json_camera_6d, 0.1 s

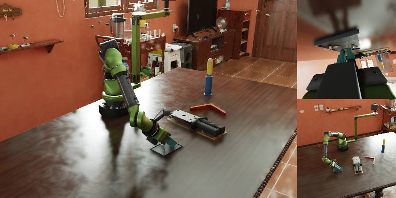R 93 178 1312, 61 48 63, -56 -30 77, 11. Camera 658, 1 -93 -36
{"arm": {"position": [0.093, 0.178, 1.312], "rotation": [-0.560, 0.824, -0.086, -0.562, -0.301, 0.771], "gripper": 0.011}}

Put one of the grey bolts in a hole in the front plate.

{"arm": {"position": [0.094, 0.167, 1.309], "rotation": [-0.561, 0.822, -0.100, -0.569, -0.295, 0.768], "gripper": 0.000}}
